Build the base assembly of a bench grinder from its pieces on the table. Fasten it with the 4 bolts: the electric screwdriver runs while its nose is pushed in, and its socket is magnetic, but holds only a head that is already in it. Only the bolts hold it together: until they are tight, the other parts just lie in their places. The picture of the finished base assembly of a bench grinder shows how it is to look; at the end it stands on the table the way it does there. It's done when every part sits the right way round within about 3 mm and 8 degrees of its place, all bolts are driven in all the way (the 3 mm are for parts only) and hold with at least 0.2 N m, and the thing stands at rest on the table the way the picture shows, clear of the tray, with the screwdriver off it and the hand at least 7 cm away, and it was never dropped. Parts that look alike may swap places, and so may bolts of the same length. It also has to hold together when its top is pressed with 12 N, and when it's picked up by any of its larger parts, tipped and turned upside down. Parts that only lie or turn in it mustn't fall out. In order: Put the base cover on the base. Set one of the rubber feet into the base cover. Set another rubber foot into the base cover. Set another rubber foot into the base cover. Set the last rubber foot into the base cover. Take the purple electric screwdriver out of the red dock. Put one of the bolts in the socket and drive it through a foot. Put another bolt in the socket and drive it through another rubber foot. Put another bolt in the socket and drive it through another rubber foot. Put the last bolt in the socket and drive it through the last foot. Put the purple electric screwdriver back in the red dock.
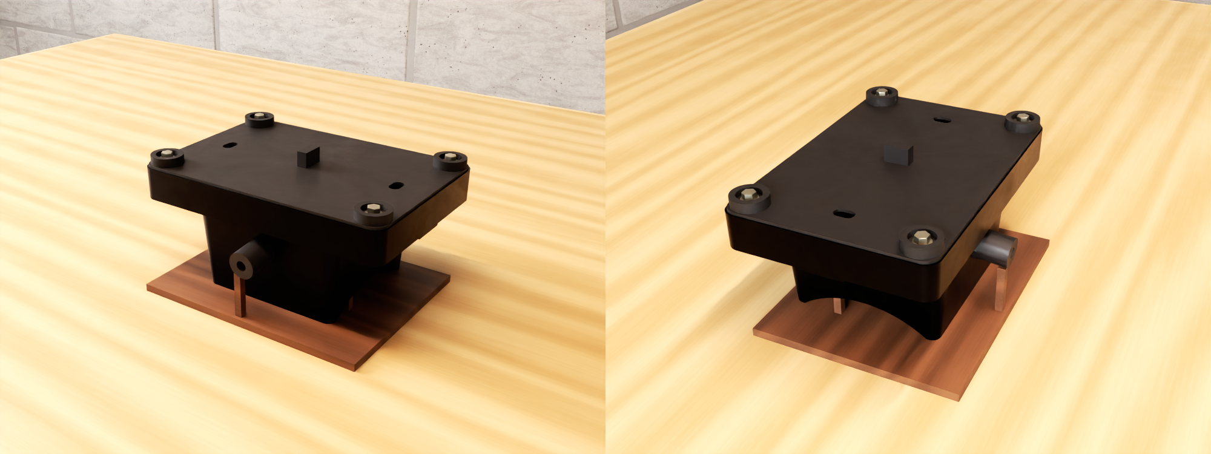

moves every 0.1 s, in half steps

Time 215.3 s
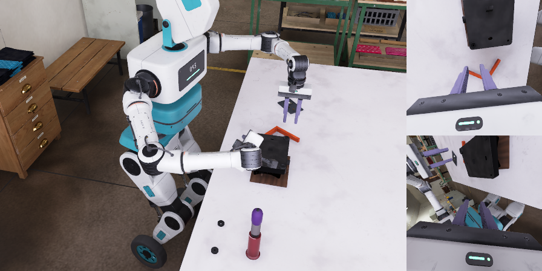C536 R536723538499553585448572455035e463696490 L595741601500600499402500522035e577684674

R466576419446502501504 L528526587
R466574419446502501500 L529528588
R467572417447502500500 L530526586
R467574417447502500500 L528522580
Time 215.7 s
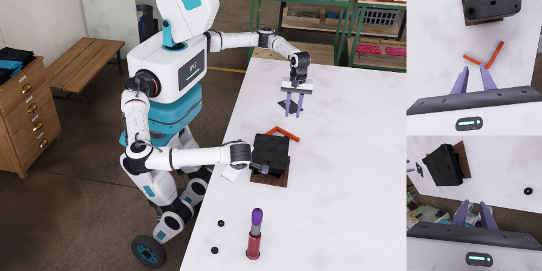C536 R529739519500582557447549431035e454692488 L601746621500600499402500522035e574686691

R467574417446502501500 L523516569
R467574417448502501500 L518510549
R468574422451502500500 L511506527
R472574432456502501500 L505502511
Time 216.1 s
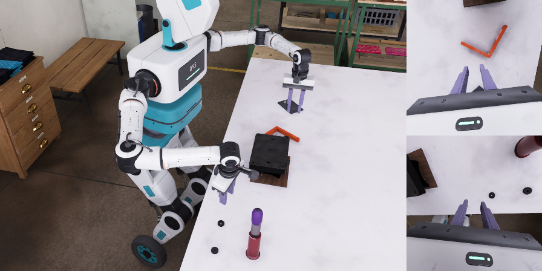C536 R522756502500598522445519418039e446691487 L605749632499600499402500522035e571687699

R476570443463502501500 L501500503
R484562460474500499500
R490550479486500500500
R497530491
